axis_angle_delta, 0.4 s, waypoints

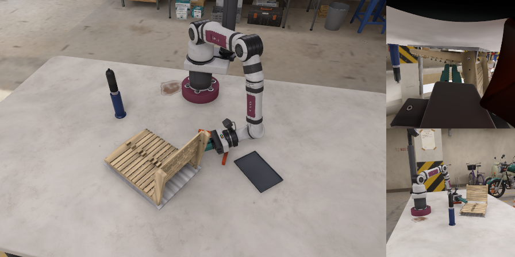R 406 35 54, 44 -88 -18, 90 44 2, 6. Camera 993 191 765, -69 -16 -70, -22 98 -1

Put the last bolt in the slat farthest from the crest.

position: 0.0 -0.1 -0.6; gripper: 0.4
